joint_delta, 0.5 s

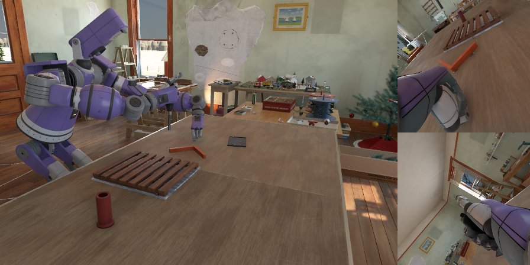R joints 129 63 -109 93 43 37 140, 595 -153 1090, -8 98 18, 99 6 11, 0, tips 66 95 79, 21 34 77, 5 29 64, -11 28 61. L joints 91 21 -40 50 80 -80 -69, 638 131 760, 0 -4 -100, -18 98 -4, 0, tips 18 -39 106, 19 -53 107, 7 -45 63, -10 -43 56. Torso joints 322. Base. Camera 903 -1244 1237, -17 94 -29, 98 18 2

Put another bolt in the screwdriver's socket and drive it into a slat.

R503500499500497498502500t498501500i500500496m500502497r500501498 L498500500499499502500500t501495497i501504498m500500501r500501500 B500500500
